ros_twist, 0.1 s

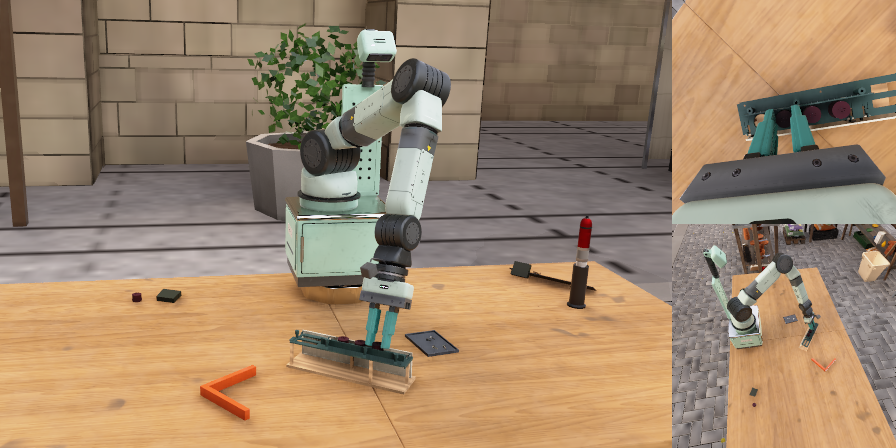R 506 -24 84, 33 -23 -92, -59 -81 0, 22. Camera 1820 -398 693, -94 20 -26, 20 98 3

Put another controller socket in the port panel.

twist: {linear: {x: -0.001, y: -0.003, z: -0.007}, angular: {x: 0.00, y: 0.00, z: 0.00}}
gripper: {position: 0.018}
